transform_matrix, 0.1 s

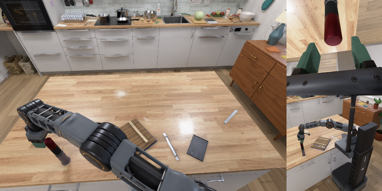R 386 587 257, 0 26 -97, -100 1 0, 62. Base. Camera 23 161 829, 73 -5 -68, -7 -100 0
matrix: -0.008 -1.000 0.002 0.386 -0.967 0.008 0.256 0.587 -0.256 0.000 -0.967 0.257; gripper: 0.062
base: 0.000 0.000 0.000

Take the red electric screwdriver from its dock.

matrix: -0.008 -1.000 0.002 0.385 -0.966 0.008 0.257 0.585 -0.257 0.000 -0.967 0.228; gripper: 0.054
